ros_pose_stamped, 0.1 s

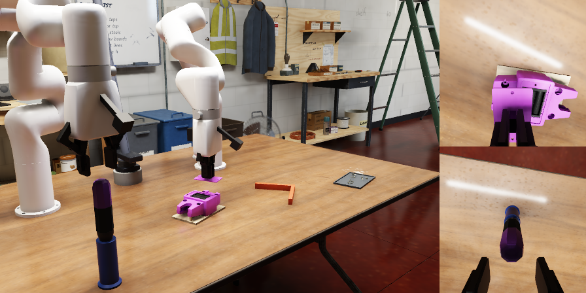R 569 -344 263, 0 0 -100, 15 -99 0, 50. L 401 52 125, 0 1 -100, 41 -91 0, 7. Camera 1303 -649 472, -75 62 -24, 64 77 -2
right_pose: {position: {x: 0.5685, y: -0.3444, z: 0.2631}, orientation: {x: -0.997, y: -0.077, z: 0.000, w: 0.000}}
right_gripper: {position: 0.0502}
left_pose: {position: {x: 0.4009, y: 0.0520, z: 0.1255}, orientation: {x: -0.978, y: -0.210, z: -0.002, w: 0.003}}
left_gripper: {position: 0.0068}

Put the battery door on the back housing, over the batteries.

right_pose: {position: {x: 0.5686, y: -0.3444, z: 0.2631}, orientation: {x: -0.997, y: -0.077, z: 0.000, w: 0.000}}
right_gripper: {position: 0.0508}
left_pose: {position: {x: 0.4032, y: 0.0215, z: 0.1053}, orientation: {x: -0.989, y: -0.148, z: -0.002, w: -0.002}}
left_gripper: {position: 0.0000}
